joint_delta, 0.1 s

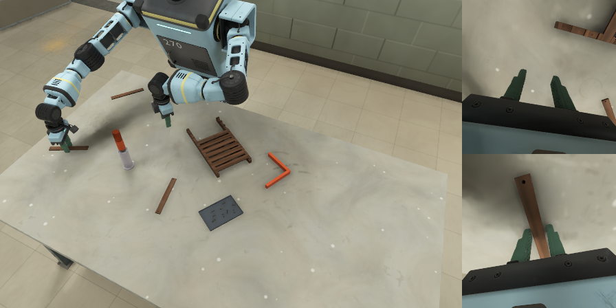R joints 93 17 -70 27 69 -78 72, 664 -301 12, 0 0 -100, 89 45 0, 28. L joints 108 28 -99 113 -97 78 -129, 404 69 109, -4 -6 -100, 57 82 -7, 46. Torso joints 430. Base. Camera 1223 786 1118, -58 -28 -76, -44 90 0

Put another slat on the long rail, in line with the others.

R500499500498500500499472
